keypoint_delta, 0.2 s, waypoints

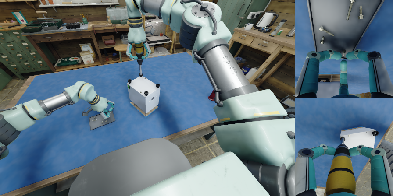R -45 258 540, 4 100 2, 7 1 -100, 31, tips 0 -30 133, 21 9 133, -15 9 130. L -251 553 393, 20 97 17, -93 14 33, 14, tips 0 15 133, 13 -7 133, -13 -7 133. Base. Head -19 47. Camera 569, 0 73 69, 100 0 0

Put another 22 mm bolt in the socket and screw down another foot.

R500515502501501481499499512t500517491i478490486m515490488 L499507502497501501505500497t500500500i500501501m500499500 B500500500 E501500
